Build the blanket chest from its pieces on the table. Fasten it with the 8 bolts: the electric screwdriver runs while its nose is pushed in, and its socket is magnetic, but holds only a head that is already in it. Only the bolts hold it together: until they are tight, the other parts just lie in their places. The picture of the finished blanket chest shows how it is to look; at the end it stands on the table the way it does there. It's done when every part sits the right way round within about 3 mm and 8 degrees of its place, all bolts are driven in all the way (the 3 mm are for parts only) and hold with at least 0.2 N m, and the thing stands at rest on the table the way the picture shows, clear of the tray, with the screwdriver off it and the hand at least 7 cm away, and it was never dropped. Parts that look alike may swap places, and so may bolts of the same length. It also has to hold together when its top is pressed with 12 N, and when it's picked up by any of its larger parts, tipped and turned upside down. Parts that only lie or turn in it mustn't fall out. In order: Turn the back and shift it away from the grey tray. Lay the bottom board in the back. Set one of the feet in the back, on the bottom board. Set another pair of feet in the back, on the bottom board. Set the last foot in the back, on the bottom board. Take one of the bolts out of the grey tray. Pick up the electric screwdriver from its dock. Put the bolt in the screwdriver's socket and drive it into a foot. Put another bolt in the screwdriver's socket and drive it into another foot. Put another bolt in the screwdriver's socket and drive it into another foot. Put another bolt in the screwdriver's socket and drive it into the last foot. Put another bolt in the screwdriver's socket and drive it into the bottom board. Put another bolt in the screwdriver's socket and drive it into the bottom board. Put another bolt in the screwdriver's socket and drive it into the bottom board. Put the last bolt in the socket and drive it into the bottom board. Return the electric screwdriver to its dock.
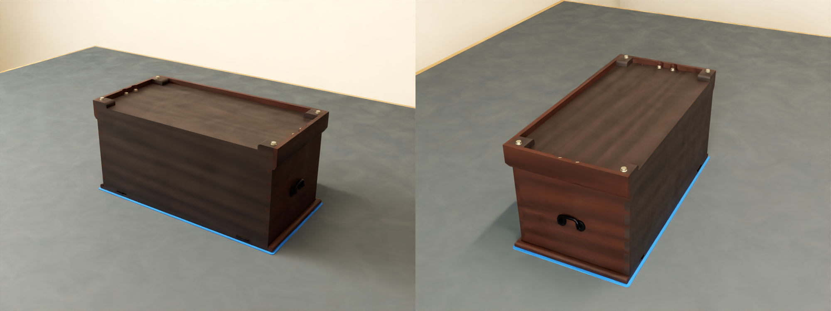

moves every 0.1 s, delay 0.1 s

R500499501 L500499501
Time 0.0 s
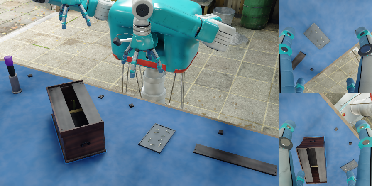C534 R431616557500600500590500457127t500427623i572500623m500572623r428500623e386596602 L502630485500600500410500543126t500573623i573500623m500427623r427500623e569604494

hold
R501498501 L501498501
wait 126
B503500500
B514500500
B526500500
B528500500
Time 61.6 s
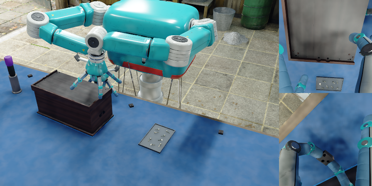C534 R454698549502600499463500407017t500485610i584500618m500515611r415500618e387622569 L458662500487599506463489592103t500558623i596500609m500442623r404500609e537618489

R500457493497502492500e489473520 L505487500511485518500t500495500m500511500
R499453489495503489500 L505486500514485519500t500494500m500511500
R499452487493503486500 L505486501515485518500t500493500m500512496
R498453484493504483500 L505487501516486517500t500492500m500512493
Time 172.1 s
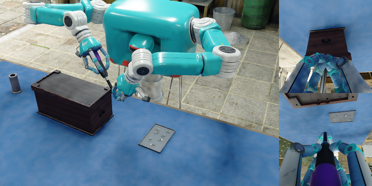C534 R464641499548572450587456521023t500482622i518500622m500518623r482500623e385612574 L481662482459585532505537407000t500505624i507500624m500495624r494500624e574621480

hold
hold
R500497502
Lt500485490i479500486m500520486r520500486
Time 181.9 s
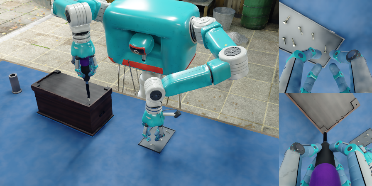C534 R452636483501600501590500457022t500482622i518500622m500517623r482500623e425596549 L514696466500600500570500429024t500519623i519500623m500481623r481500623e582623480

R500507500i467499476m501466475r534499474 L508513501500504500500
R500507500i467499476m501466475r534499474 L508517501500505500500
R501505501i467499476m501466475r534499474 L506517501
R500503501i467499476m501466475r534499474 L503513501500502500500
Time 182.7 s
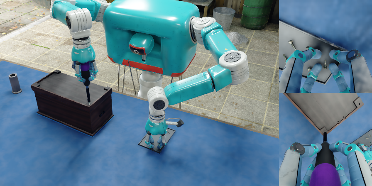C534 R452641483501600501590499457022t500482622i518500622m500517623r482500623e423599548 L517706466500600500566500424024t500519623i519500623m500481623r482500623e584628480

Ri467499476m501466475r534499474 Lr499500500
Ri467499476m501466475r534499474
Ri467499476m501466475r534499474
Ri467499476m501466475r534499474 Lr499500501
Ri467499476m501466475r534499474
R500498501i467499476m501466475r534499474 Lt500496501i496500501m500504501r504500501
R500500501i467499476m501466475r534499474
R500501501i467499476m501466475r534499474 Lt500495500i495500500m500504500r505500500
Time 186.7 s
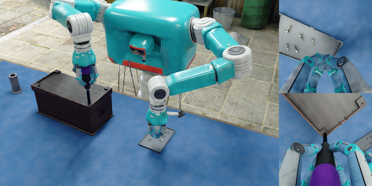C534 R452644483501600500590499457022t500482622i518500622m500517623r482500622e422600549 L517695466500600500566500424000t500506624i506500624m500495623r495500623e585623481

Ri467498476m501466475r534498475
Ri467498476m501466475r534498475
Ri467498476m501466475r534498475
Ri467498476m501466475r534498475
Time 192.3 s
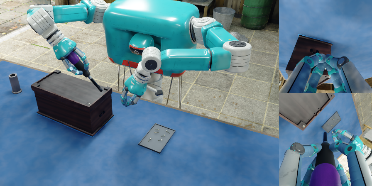C534 R449636489563577490568438461023t500482622i518500622m500517623r482500622e395613562 L486666482455589508551533421000t500506624i506500624m500495623r495500623e583617481

R506507502499500489500i467498476m501466475r534498475 L492491506
R505504502499500496500i467498476m501466475r534498475 L497495503500500502500
R503501502i467498476m501466475r534498475
R501499501500500500500i467498476m501466475r534498475 L501499501
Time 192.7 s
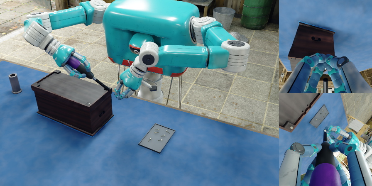C534 R451639490577563488555425463023t500482622i518500622m500517623r482500622e391622565 L482662485449585509548537421000t500506624i506500624m500495623r495500623e582617481

Ri467498476m501466475r534498475
Ri467498476m501466475r534498475
Ri467498476m501466475r534498475
Ri467498476m501466475r534498475
Ri467498476m501466475r534498475
Ri467498476m501466475r534498475
Ri467497476m501466475r534498475
Ri467497476m501466475r534498475
R501498501i467497476m501466475r534498475
R507499501499500502500i467497476m501466475r534498475
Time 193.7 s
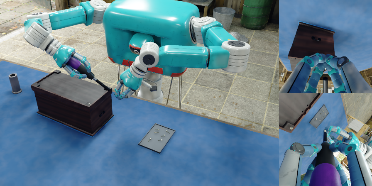C534 R451639490577563488555425463023t500482622i518500622m500517623r482500622e391622564 L482662485449585509548537421000t500506624i506500624m500495623r495500623e582617481

R514501501498501506500i467497476m501466475r534498475
R515502501i467497476m501466475r534498475
R510502501i467497476m501466475r534498475
R505503501500500501500i467497476m501466475r534497475
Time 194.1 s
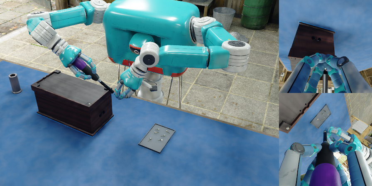C534 R456641490573567486559428464023t500482622i518500622m500517623r482500622e392621564 L482662485449585509548537421000t500506624i506500624m500495623r495500623e581617481

R503502500i467497476m501466475r534497475
R503499500i467497476m501466475r534497475
R502498501500501500500i467497476m501466475r534497475
R502498501508508498500i467497476m501466475r534497475
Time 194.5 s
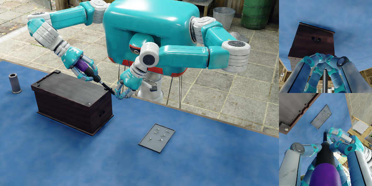C534 R457642489573567486559428464023t500482622i518500622m500517623r482500622e393621563 L482662485449585509548537421000t500506624i506500624m500495623r495500623e582617481

R501498501519517496500i467497476m501466475r534497475e499492501
R501498501525523495500i467497476m501467475r534497475 Le500500500
R501498501526525495500i467497476m501467475r534497475
R500496502526525495500i467497476m501467475r534497475
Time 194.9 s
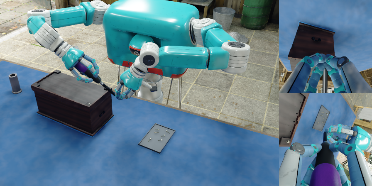C534 R457642489573567486541441431022t500482622i518500622m500517623r482500622e392618563 L482662484449585509548537421000t500506624i506500624m500495623r495500623e582618481

R501501502527525494500i467497476m501467475r534497475
R500498500526524494500i467497476m501467475r534497475
R501498501525524494500i467497476m501467475r534497475
R502496501510510500500i467497476m501467475r534497475
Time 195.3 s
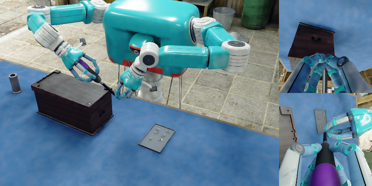C534 R457643489573567485506473404022t500482622i518500622m500517623r482500622e392614564 L482662485449585509548537421000t500506624i506500624m500495623r495500623e582617481

R505494500490489508500t500524484i467497476m501467475r534497475
R507492499479477512500i467497476m501467475r534497475
R507492500477473512500i467497476m501467475r534497475
R507493501477472512500i467497476m501467475r534497475
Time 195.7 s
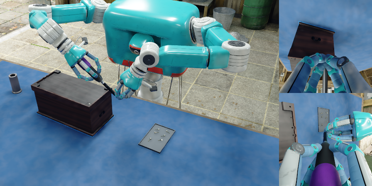C534 R459641489567573486525461411022t500482622i518500622m500517623r482500622e395612562 L482662485449585509548537421000t500506624i506500624m500495623r495500623e582617481

R507493500478472511500i467497477m501467476r534497475e510494493
R505494500485481508500i467497477m501467476r534497475
R502496501494492503500i467497477m501467476r534497475
Ri467497476m501467475r534497475
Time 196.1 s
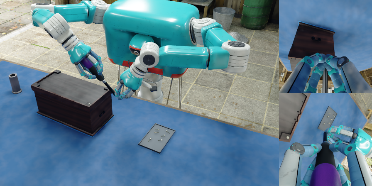C534 R461639489560579488557447438022t500482622i518500622m500517623r482500622e398610560 L482662485449585509548537421000t500506624i506500624m500495623r495500623e582618481

R499497501i467497476m501467475r534497475
R499496501i467497476m501467475r534497475
Ri467497476m501467475r534497475
Ri467497476m501467475r534497475
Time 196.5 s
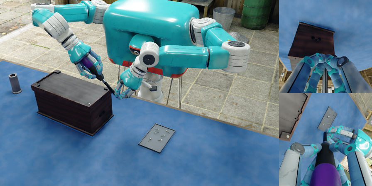C534 R461639489560579488558447438022t500482622i518500622m500517623r482500622e398610560 L482662485448585509548537420000t500506624i506500624m500495623r495500623e582617481

Ri467497476m501467475r534497475
Ri467497476m501467475r534497475
Ri467497476m501467475r534497475 Lt500484490i478500485m500520486r521500486
Ri467497476m501467475r534497475 L501498501t500492494i487500491m500511492r511500492
Ri467497476m501467475r534497475 Lt500506498i503500497m500496498r496500498
Ri467497476m501467475r534497475 Lt500512499i512500499m500487500r487500500
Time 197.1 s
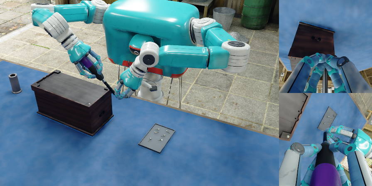C534 R461639489560579488557446438022t500482622i518500622m500517623r482500622e398610560 L482662485449585509548537421000t500506624i506500624m500495623r495500623e582617481

Ri467497476m501467475r534497475 Lt500512500m500487501
Ri467497476m501467475r534497475
Ri467497476m501467475r534497475
Ri467497476m501467475r534497475 Lt500501500
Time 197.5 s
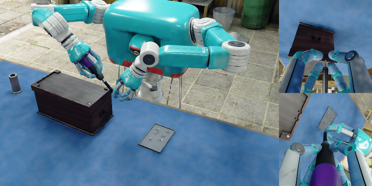C534 R461639489561579488557446438022t500482622i518500622m500517623r482500622e398610560 L482662485449585509548537421021t500518623i516500623m500484623r484500623e582617481

Ri467497476m501467475r534497475
Ri467497476m501467475r534497475 Lr499500500
Ri467497476m501467475r534497475
Ri467497476m501467475r534497475
Ri467497476m501467475r534497475
Ri467497476m501467475r534497475
Ri467497476m501467475r534497475
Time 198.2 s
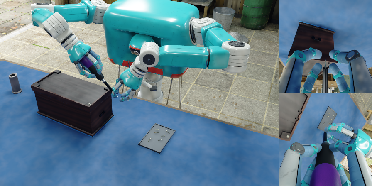C534 R461639489561579488557446438022t500482622i518500622m500517623r482500622e398610560 L482662485449585509548537421024t500519623i518500623m500481624r481500623e582617481

Ri467497476m501467475r534497475
Ri467497476m501467475r534497475
Ri467497476m501467475r534497475
Ri467497476m501467476r534497475
Ri467497476m501467476r534497475
Ri467497476m501467475r534497475
Ri467497476m501467475r534497475
Ri467497476m501467476r534497475
Ri467497476m501467476r534497475
Ri467497476m501467476r534497475
R500497501i467497476m501467476r534497475 L501498501
R499495501i467497476m501467476r534497475 L503498500
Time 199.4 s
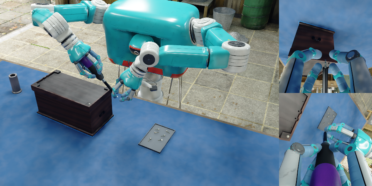C534 R461639489561579488557446438022t500482622i518500622m500517623r482500622e398610560 L482662485449585509548537421024t500519623i518500623m500481624r481500623e582617481

R497492503500500502500i467497476m501467476r534497475 L507499499499502500500
R496489507500499504500i467497476m501467476r534497475 L512501498498504499500
R498485512500497508500i467497476m501467476r534497475 L517503497495508498500
R503482519500495514500i467497476m501467476r534497475 L520506496491514497500
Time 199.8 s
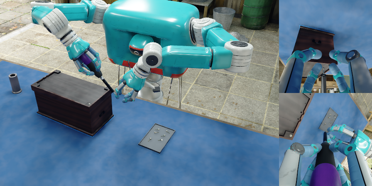C534 R459635491556582489562450439022t500482622i518500622m500517623r482500622e399606561 L487663483451586509543533416024t500519623i518500623m500481624r481500623e585618481

R508483526500493521500i467497476m501467476r534497475 L521510495488520496500
R515487532501491526500i467497476m501467476r534497475 L520514495486526495500
R519493534502490528500i467497476m501467476r534497475e525466498 L518517494485530494500
R519501530503490525500i467497476m501467476r534497475 L516519494485531494500
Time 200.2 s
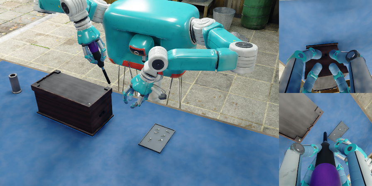C534 R463631502528596495580473447022t500482622i518500622m500517623r482500622e403596561 L494668481458591508515515402024t500519623i518500623m500481624r481500623e589619482

R516506524503492520500i467497476m501467476r534497475 L514519495485533493500
R511509516503495514500i467497476m501467476r534497475 L513519495486534493500e496502499
R506507509502497508500i467497476m501467476r534497475 L512518495488534493500
R503504505i467497476m501467476r534497475 L511517495489534493500
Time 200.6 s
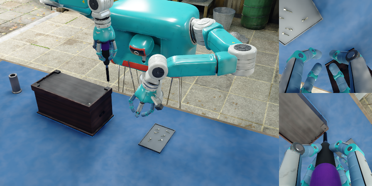C534 R468635511501600501589500455022t500482622i518500622m500517623r482500622e414588558 L501679478473596505460494408024t500519623i518500623m500481624r481500623e588621481

R502500503500499501500i467497476m501467476r534497475 L510519495490535492500
R501499501i467497476m501467476r534497475 L511519495491535492500
Ri467497476m501467476r534497475 L511518495492535492500
Ri467497476m501467476r534497475 L510518495494535492500
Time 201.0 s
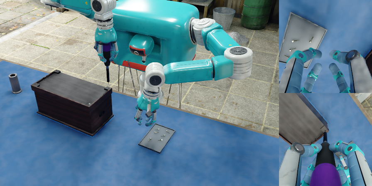C534 R469636512500600501590501456022t500482622i518500622m500517623r482500622e414588558 L506687475486599503419491443024t500519623i518500623m500481624r481500623e585624481

Ri467497476m501467476r534497475 L509518495495533492500
Ri467497476m501467476r534497475 L508515496497529493500
Ri467497476m501467476r534497475 L506512497498524495500
Ri467497476m501467476r534497475 L504508498498516496500
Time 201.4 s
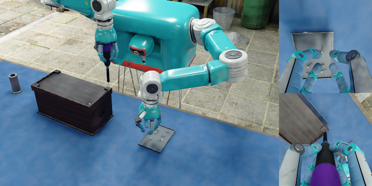C534 R469636512500600501590500456022t500482622i518500622m500517623r482500622e414588558 L510694473497600502402497480024t500519623i518500623m500481624r481500623e582626480

Ri467497476m501467476r534497475 L503504500499510498500
Ri467497476m501467476r534497475
Ri467497476m501467476r534497475
Ri467497476m501467476r534497475
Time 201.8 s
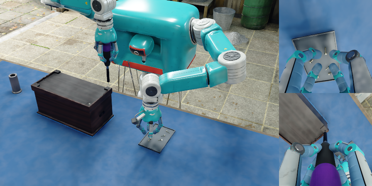C534 R469636512500600501590500456022t500482622i518500622m500517623r482500622e414588558 L510696473499600501400500492024t500519623i518500623m500481624r481500623e581627480

Ri467497476m501467476r534497475
Ri467497476m501467476r534497475
Ri467497476m501467476r534497475
Ri467497476m501467476r534497475
Ri467497476m501467476r534497475
Ri467497476m501467476r534497475
Ri467497476m501467476r534497475
Ri467497476m501467476r534497475
Ri467497476m501467476r534497475
Ri467497476m501467476r534497475
Ri467497476m501467476r534497475
Ri467497476m501467476r534497475 L500499501
Ri467497476m501467476r534497475
Ri467497476m501467476r534497475
Ri467497476m501467476r534497475
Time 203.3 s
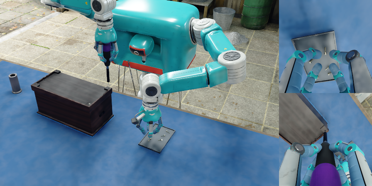C534 R469636512500600501590500456022t500482622i518500622m500517623r482500622e414588558 L510696473499600501400499492024t500519623i518500623m500481624r481500623e581627480

Ri467497476m501467476r534497475
Ri467497476m501467476r534497475
Ri467497476m501467476r534497475
Ri467497476m501467476r534497475
Ri467497476m501467476r534497475
Ri467497476m501467476r534497475
Ri467497476m501467476r534497475
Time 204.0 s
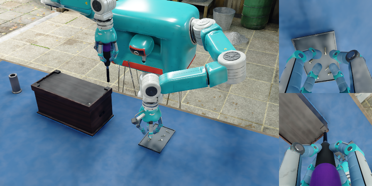C534 R469636512500600501590500456022t500482622i518500622m500517623r482500622e414588558 L510696473499600501400499492024t500519623i518500623m500481624r481500623e581628480

Ri467497476m501467476r534497475
Ri467497476m501467476r534497475
Ri467497476m501467476r534497475
Ri467497476m501467476r534497475
Ri467497476m501467476r534497475
Ri467497476m501467476r534497475
Ri467497476m501467476r534497475
Ri467497476m501467476r534497475
Ri467497476m501467476r534497475
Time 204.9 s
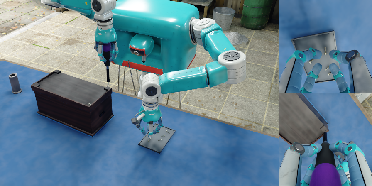C534 R469636512500600501590500456022t500482622i518500622m500517623r482500622e414588558 L510696473499600501400499492024t500519623i518500623m500481624r481500623e581628480

Ri467497476m501467476r534497475
Ri467497476m501467476r534497475
Ri467497476m501467476r534497475
Ri467497476m501467476r534497475
Ri467497476m501467476r534497475
Ri467497476m501467476r534497475
Ri467497476m501467476r534497475
Ri467497476m501467476r534497475
Ri467497476m501467476r534497475
Ri467497476m501467476r534497475
Ri467497476m501467476r534497475
Ri467497476m501467476r534497475
Ri466497476m501467476r534497475
Ri466497476m501467476r534497475
Ri467497476m501467476r534497475
Ri467497476m501467476r534497475
Ri467497476m501467476r534497475
R500500501i466497476m501467476r534497475 L500501500500499499500
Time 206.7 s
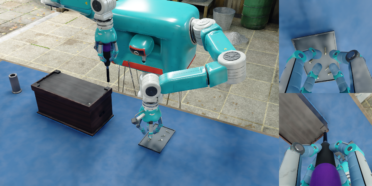C534 R469636512500600501590500456022t500482622i518500622m500517623r482500622e414588558 L510696473499600501400499492024t500519623i518500623m500481624r481500623e581627480

R500504501i466497476m501467476r534497475 L498508497500497499500
R500507500i466497476m501467476r534497475 L497514496499495500500
R500506500i467497476m501467476r534497475 L497518497499495500500e494507500
R501504501i467497476m501467476r534497475 L498517498500497500500
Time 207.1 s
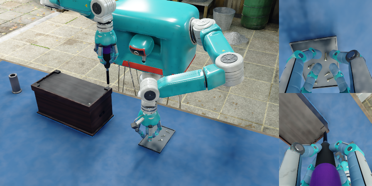C534 R468638511500600501590500456022t500482622i518500622m500517623r482500622e413589558 L509701471500600500401500487024t500519623i518500623m500481624r481500623e580630480

R500503502i466497476m501467476r534497475 L500511499
R500503501i466497476m501467476r534497475 L501506501
R500501501i466497476m501467476r534497475 L500501501
R501501501i466497476m501467476r534497475
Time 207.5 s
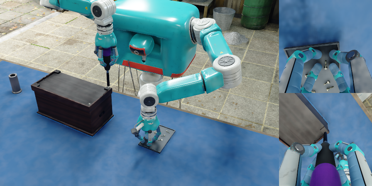C534 R468641511500600501590500456022t500482622i518500622m500518623r482500622e413590557 L509706471500600500401500485024t500519623i518500623m500482623r481500623e578632480

Ri467497476m501467476r534497475
Ri466497476m501467476r534497475
Ri466497476m501467476r534497475
Ri466497476m501467476r534497475
Ri466497476m501467476r534497475
Ri466497476m501467476r534497475
Ri466497476m501467476r534497475 Lt500495500i496500500m500505500r505500500
R500500501i466497476m501467476r534497475
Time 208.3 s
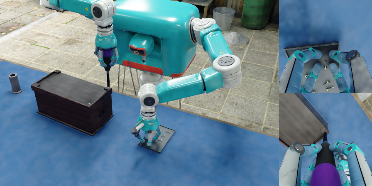C534 R469641512500600501590500456022t500482622i518500622m500517623r482500622e413591557 L509706471500600500401500485023t500518623i518500623m500482623r482500623e578632480

R500502501i466497476m501467476r534497475 Lt500495500i496500500m500505500r505500500
R500503501i466497476m501467476r534497475 Lt500495500i495500500m500506500r505500500
R500503501i466497476m501467476r534497475 L501500501t500495500i495500500m500505500r505500500
R500505501i466497476m501467476r534497475 Lt500495500i495500500m500505500r505500500
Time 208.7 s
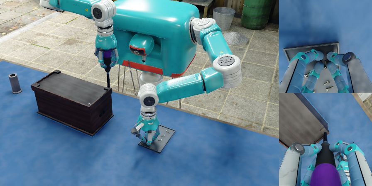C534 R469642512500600500590500456022t500482622i518500622m500517623r482500622e412591557 L509706471500600500401500485010t500511623i513500623m500488623r488500623e578632480

R500506500t500523485i466497476m501467476r534497475 Lt500495500i495500500m500505500r505500500
R500506500i466497476m501467476r534497475 Lt500495500i495500500m500505500r505500500
Ri466497476m501467476r534497475 Lt500495500i495500500m500505500r505500500
R500505501i466497476m501467476r534497475 Lt500495500i494500500m500506500r506500500
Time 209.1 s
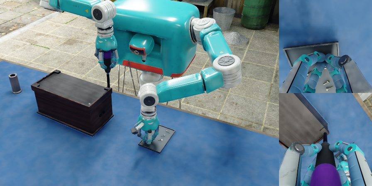C534 R469643512500600500590500456022t500482622i518500622m500517623r482500622e412592557 L509706471500600500401500485002t500507624i509500624m500492624r491500624e578632480

Ri466497476m501467476r534497475 Lt500497498i496500498m500504498r504500498
Ri467497476m501467476r534497475 Lt500490494i486500492m500513492r514500492
R500505500i467497476m501467476r534497475 Lt500485491i480500487m500520487r520500487
Ri466497476m501467476r534497475 Lt500481489i475500484m500524484r524500484
